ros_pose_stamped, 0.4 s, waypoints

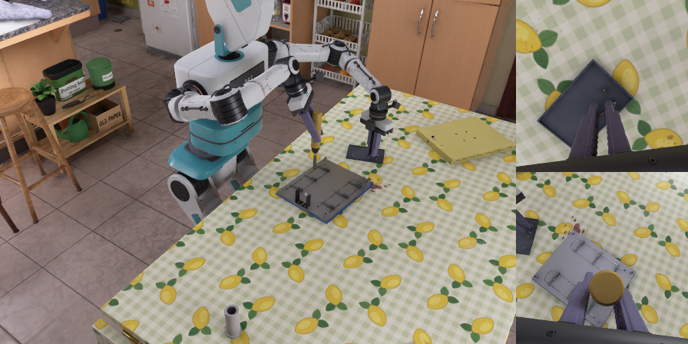R 423 8 265, 41 13 -90, 31 -95 0, 31. L 500 345 29, 0 0 -100, 94 -34 0, 12. Base. Camera 1045 -1211 1153, -46 65 -61, 82 57 -2
right_pose: {position: {x: 0.4232, y: 0.0084, z: 0.2650}, orientation: {x: -0.964, y: -0.152, z: -0.217, w: 0.035}}
right_gripper: {position: 0.0310}
left_pose: {position: {x: 0.4995, y: 0.3449, z: 0.0289}, orientation: {x: -0.819, y: -0.573, z: -0.001, w: 0.001}}
left_gripper: {position: 0.0120}
base: {forward: 0.0000, left: 0.0000, turn_left: 0.000}

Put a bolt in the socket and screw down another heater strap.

right_pose: {position: {x: 0.4227, y: 0.0086, z: 0.2662}, orientation: {x: -0.963, y: -0.152, z: -0.218, w: 0.035}}
right_gripper: {position: 0.0004}
left_pose: {position: {x: 0.4973, y: 0.3436, z: 0.0173}, orientation: {x: -0.819, y: -0.573, z: -0.001, w: 0.001}}
base: {forward: -0.0001, left: 0.0000, turn_left: 0.000}
